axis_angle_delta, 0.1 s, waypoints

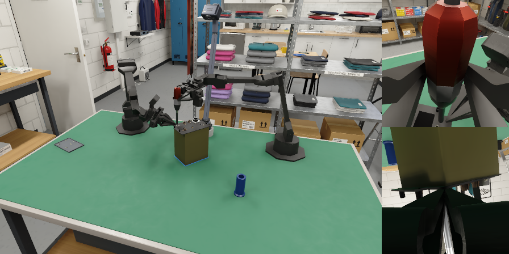R 292 -94 957, -11 95 -29, -99 -9 8, 0. L 292 -72 1089, 83 -48 -28, -49 -87 1, 33. Camera 1341 318 1507, -85 -26 -45, -29 96 0

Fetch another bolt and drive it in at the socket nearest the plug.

right position: 0.1 -0.5 1.5; rotation: -0.57 -0.46 0.68 1.0; gripper: 0.6
left position: 0.0 0.0 1.0; rotation: 0.38 0.90 0.22 0.4; gripper: 2.3
